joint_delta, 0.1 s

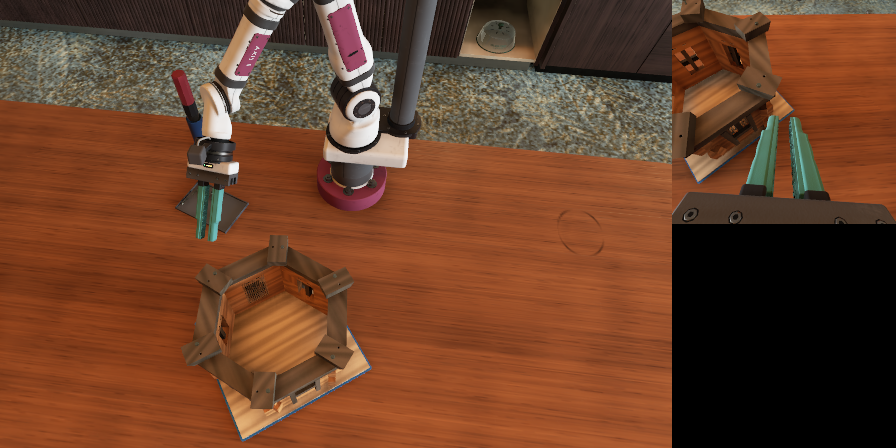R joints 60 8 137 72 41 46, 298 -242 199, 70 -7 -71, -13 -99 -3, 12. Camera 707 46 936, -53 -6 -85, -12 99 0

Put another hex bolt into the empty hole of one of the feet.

R613544520515563357500
